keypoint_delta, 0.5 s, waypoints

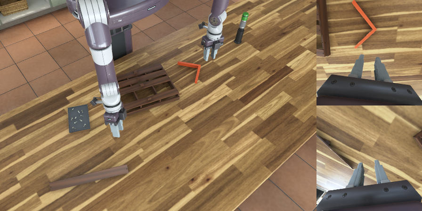R -160 923 616, 6 98 -21, 23 19 95, 32. L 267 870 1033, 0 100 0, 92 0 40, 32. Base. Camera 1022, 1 77 63, 100 -1 0

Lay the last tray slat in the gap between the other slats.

R431500396532484475483500471 L499500500501500499501500499 B500500500
